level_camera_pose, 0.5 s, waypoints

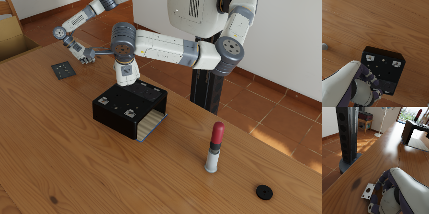R -404 854 1361, 25 92 29, 77 0 -64, 5, tips 18 32 106, 19 60 107, 6 45 63, -10 43 56, -22 42 51. L -146 556 807, -24 50 83, -19 -86 47, 4, tips 15 -33 124, 16 -60 126, 6 -44 74, -10 -40 66, -21 -39 59. Base. Camera 1611, 0 66 75, 100 0 0
R399713590525592529577500436005t500500500i500500500m500500500r500500500l500500500 L464639452476550583481414547004t500500500i500500500m500500500r500500500l500500500 B500500500

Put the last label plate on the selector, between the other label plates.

R399703590525592529577500436000t499505497i501493497m500499501l501499500 Ll501500499
